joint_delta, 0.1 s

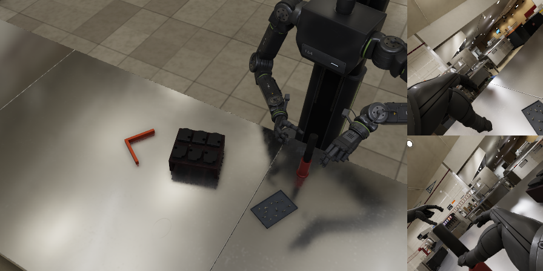R joints 3 18 -46 111 -59 -7 160, 425 87 152, 18 98 6, 98 -18 12, 68, tips 13 -1 105, 20 80 106, 6 80 105, -9 34 55, -18 33 50. L joints 82 78 -83 126 32 -46 64, 548 271 286, 49 -7 -87, -86 12 -50, 69, tips 13 2 105, 20 -80 105, 6 -80 106, -8 -34 56, -18 -33 50. Torso joints 698. Base. Camera 1390 479 1326, -49 -42 -76, -65 76 0

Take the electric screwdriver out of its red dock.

R497501505501499504502501i500501500l500500500 L501496501502499493502501t500500500i500500500r500500499l500500499 B496540474
